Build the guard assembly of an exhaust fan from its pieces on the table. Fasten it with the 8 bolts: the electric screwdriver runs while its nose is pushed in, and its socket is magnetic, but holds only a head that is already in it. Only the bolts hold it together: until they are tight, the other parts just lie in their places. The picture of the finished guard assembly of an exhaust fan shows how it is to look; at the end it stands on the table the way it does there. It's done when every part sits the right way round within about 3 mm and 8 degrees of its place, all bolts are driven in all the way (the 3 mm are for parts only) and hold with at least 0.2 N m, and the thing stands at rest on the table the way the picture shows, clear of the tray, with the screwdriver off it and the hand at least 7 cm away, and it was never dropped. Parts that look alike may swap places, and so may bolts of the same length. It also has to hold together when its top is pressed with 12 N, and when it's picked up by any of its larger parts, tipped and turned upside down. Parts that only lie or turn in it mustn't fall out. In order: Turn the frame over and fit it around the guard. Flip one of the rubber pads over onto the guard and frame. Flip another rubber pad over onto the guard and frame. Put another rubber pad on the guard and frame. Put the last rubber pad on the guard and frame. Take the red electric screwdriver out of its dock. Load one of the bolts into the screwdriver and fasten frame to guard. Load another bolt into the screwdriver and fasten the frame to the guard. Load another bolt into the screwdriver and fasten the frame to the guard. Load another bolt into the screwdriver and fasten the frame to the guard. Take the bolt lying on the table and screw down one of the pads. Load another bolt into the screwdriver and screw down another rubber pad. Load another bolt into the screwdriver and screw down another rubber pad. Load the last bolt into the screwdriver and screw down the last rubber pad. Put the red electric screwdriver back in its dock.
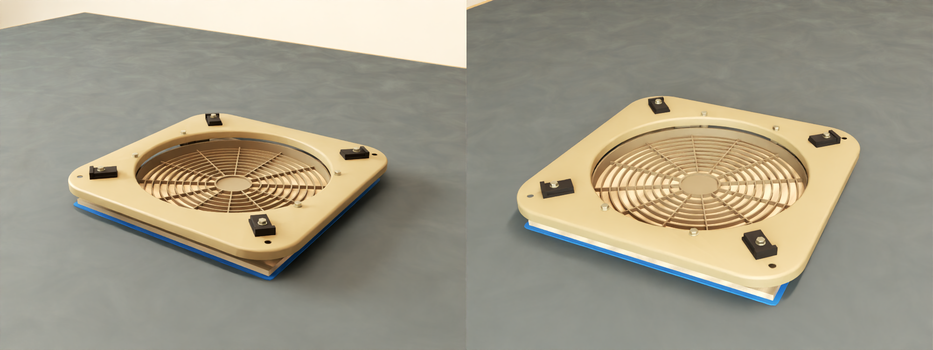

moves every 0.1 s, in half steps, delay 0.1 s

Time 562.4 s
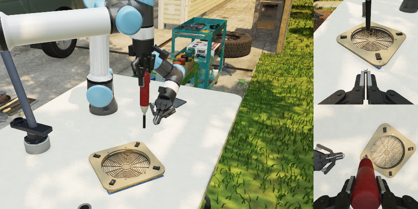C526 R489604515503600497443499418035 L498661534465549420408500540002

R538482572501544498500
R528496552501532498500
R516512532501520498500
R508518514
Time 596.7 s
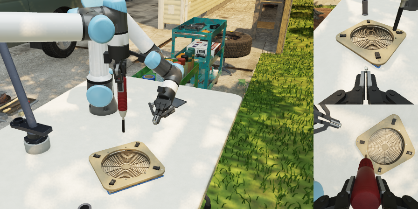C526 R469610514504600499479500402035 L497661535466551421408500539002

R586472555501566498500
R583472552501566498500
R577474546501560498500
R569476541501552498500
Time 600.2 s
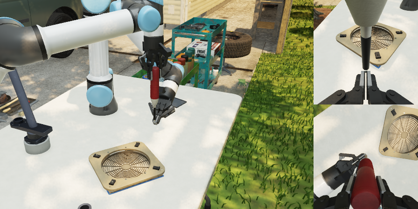C526 R495609532503600497420501440035 L497661535466550421408500539002

R499502502
hold
R498500499
R498500496 L500498500
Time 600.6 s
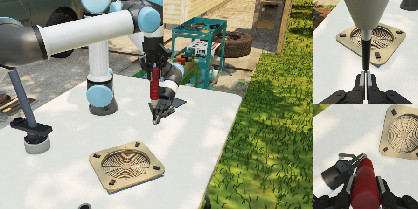C526 R495609532504600496420501440035 L497661535466550421408500539002

R500500496
R504500498499498502500
R506500501497496501500
R502500504498488499500
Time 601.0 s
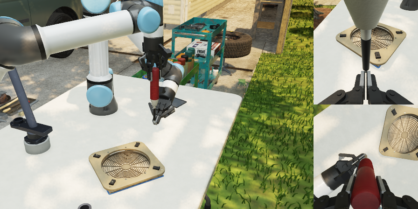C526 R496609532503600497420500440035 L497661535466551421408500539002

R498500503498474499500
R497498501501462498500
R498500499500456500500
R498500499500452500500
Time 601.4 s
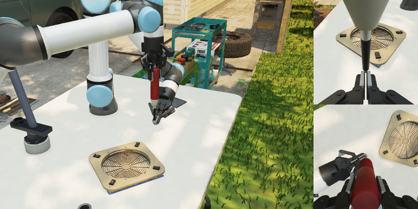C526 R495609532504600497436501423035 L497661535466550421408500539002

R500500500500450500500
R501500498500450500500
R503500499500452500500
R500500500500452500500
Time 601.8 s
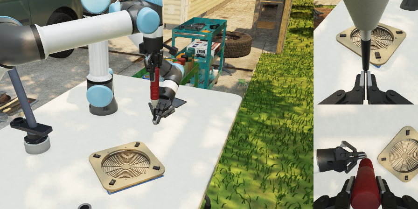C526 R495609532504600499469500405035 L497661535466551421408500539002

R499500502500452500500
R499500502500450500500
R500500500500450500500
R499500497500452500500
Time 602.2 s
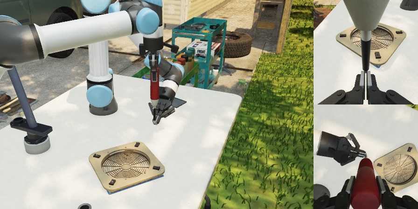C526 R495609532504600500507500400035 L497661535466551421408500539002

R501500498500454500500
R500500500499456502500
R500502500499458502500
R500502500500464500500
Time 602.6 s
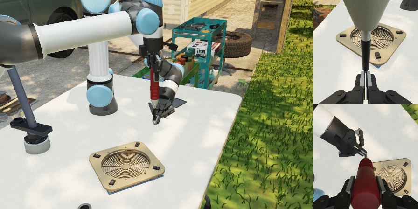C526 R495609532504600502541500409035 L497661535466551421408500539002

R500502500500474500500
R500502500500482500500
hold
hold
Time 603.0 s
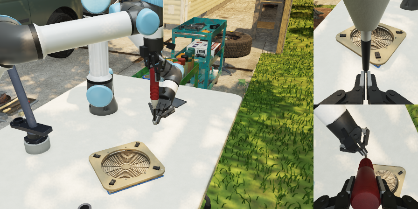C526 R495610532503600502557500418035 L497661535466551421408500539002

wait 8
R500500500
R500496500
R499496502
hold
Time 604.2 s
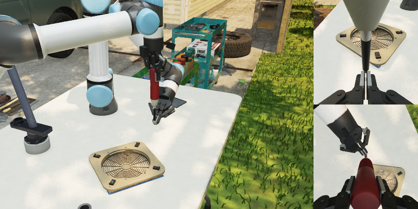C526 R495609532503600502557500418035 L497661535466551421408500539002

R497500501
R497500498
R498498496
R503498495
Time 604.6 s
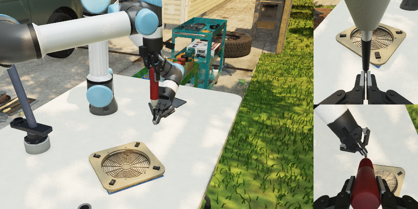C526 R495609532504600502557500418035 L497661535466551421408500539002

R505498498499502502500
R505498503499506502500
R502498505498516499500
R498498503498530499500
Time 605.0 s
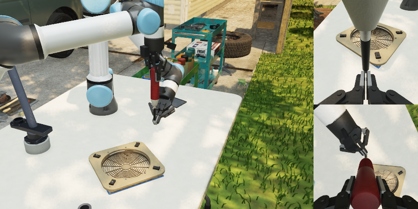C526 R496609532503600502552500414035 L497661535466551421408500539002

R497498501501542498500
R498498499501548498500
R500498500500548500500
R500498500500548500500
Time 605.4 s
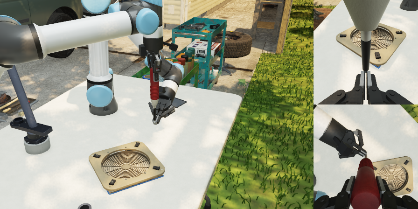C526 R495609532504600500519500402035 L497661535466550421408500539002

R500498500500550500500
R500498500500550500500
R502498501500548500500
R499498502500548500500
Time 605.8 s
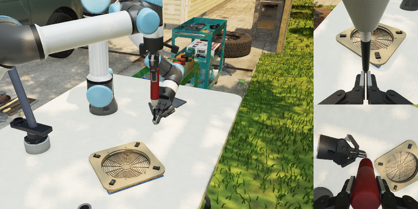C526 R495609532504600499481500402035 L497661535466550421408500539002

R499498502500550500500
R500498500500548500500
R500498500500548500500
R500498500500546500500
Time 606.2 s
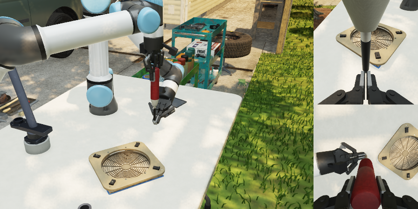C526 R495609532504600497446500416035 L497661535466550421408500539002

R500498500500542500500
R500500500501540498500
R500500500501532498500
R500498500500522500500
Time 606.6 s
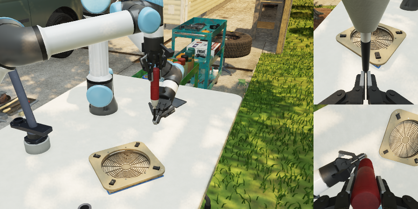C526 R495610532504600496424500435035 L497661535466551421408500539002

R502498501500514500500
hold
hold
hold
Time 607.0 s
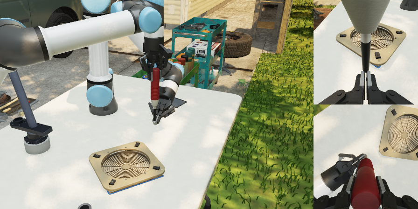C526 R496610532503600496420500440035 L497661535466550421408500539002

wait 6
R500496500
R500490500
R499482497
R501480494501500498500
R503484490
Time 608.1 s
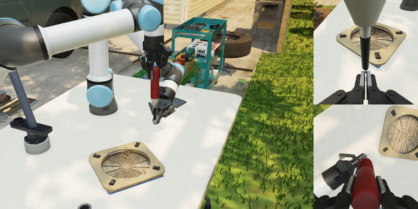C526 R496607532504600496420501440035 L497661535466550421408500539002

R502492492
L500502500
hold
hold
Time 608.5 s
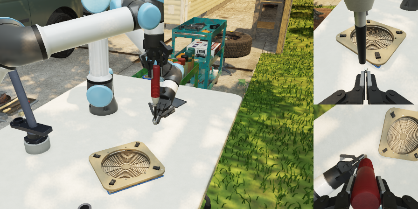C526 R496606531504600496420501440035 L497661535466550421408500539002

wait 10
R500498500
R498502503
R496508507
R496508507
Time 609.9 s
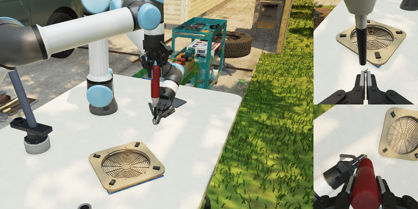C526 R496608531504600496420501440035 L497661535466550421408500539002

R495506504 L500498500
R498504503
hold
R500500500
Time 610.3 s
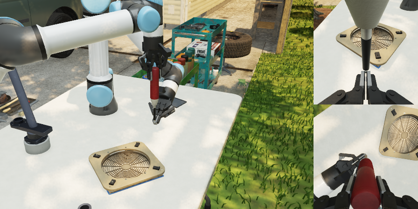C526 R495609532504600496420501440035 L497661535466550421408500539002

R500500500
R499502502
hold
R498498499
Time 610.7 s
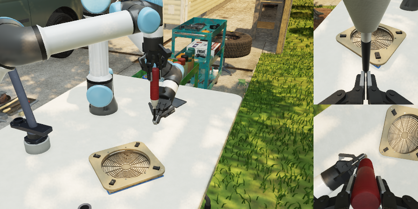C526 R495610532504600496420501440035 L497661535466550421408500540002

R498498496502500501500
R500498496
R504498498
R505498503499496502500
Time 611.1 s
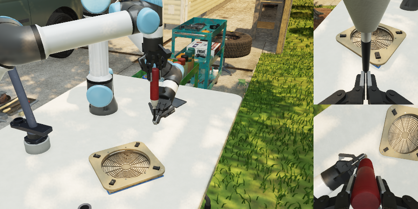C526 R495610532504600497420501440035 L497661535466551421408500539002

R504498505499488502500
R499498506500474500500
R495498504501462498500
R496498500503456499500
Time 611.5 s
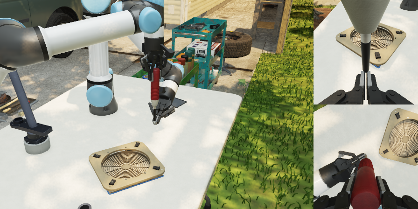C526 R495610533504600496432500426035 L497661535466550421408500540002

R499498497502452501500
R501498498502450501500
R502498501502450501500
R502498501502450501500
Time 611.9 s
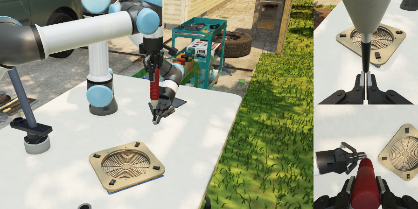C526 R495610532504600498464500407035 L497661535466550421408500539002

R500498500500452500500
R499498502500452500500
R497498501502450501500
R498498499502450501500
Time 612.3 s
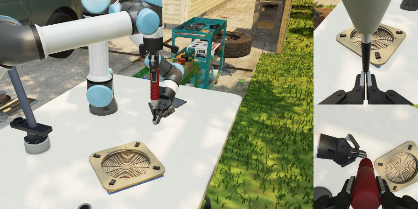C526 R495610532505600500502500400035 L497661535466551421408500540002

R498498499502452501500
R501498498502454501500
R500500500502456501500
R500500500501460503500
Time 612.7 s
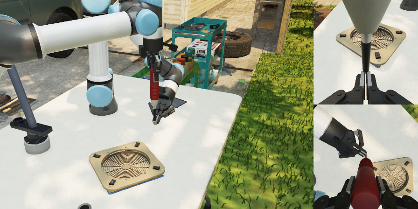C526 R495610532504600502537500407035 L497661535466551421408500539002

R500500500499464502500
R498500499500474500500
R498500499502482501500
hold
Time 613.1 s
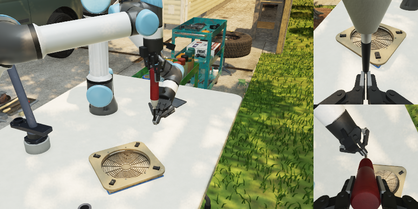C526 R495610532504600502556500417035 L497661535466551421408500540002

R500500500
hold
hold
hold
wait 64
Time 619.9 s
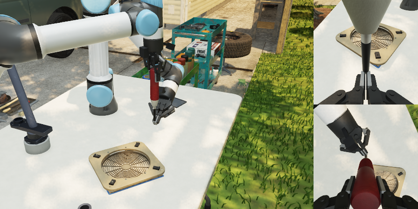C526 R495610532504600503557500418035 L497661535466551421408500540001

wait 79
L500500500500500500514
L500500500500500500506
hold
hold
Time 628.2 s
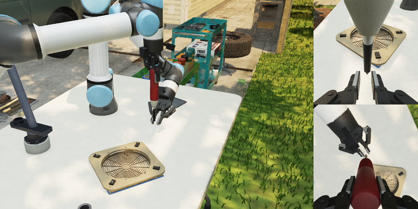C526 R495610532503600503557501418035 L497661535466551421408500540012

hold
hold
hold
L503496506
L507492516
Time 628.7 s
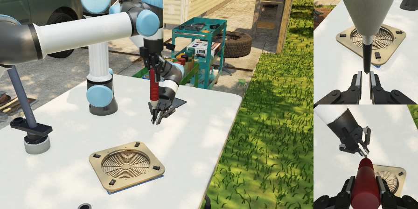C526 R495610532503600503557501418035 L497661535466551421408500539012

R500490500 L514492533504500498500
R501482498 L521496553510500494503
R503484479 L529508571519502490500
R502492451 L532524585528502486500
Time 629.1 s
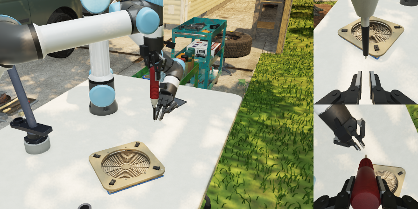C526 R495608530503600503557501418035 L501661546468558425408501540015

R506502425 L535530593534500485495
R506510407 L535530596535498483500
R507518398 L536526599537496484500
R505516397 L533522599537494487500
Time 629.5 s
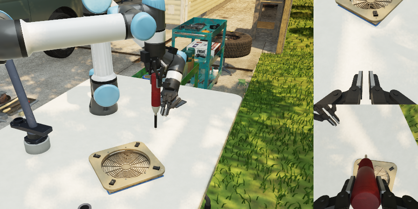C526 R497611511503600504557501418035 L509667567477577441408502538009

R503516401 L528516601537492487500
R502516402 L524512603537492487500
R504516403 L523506602536492488500
R505516406 L521502601537490491500
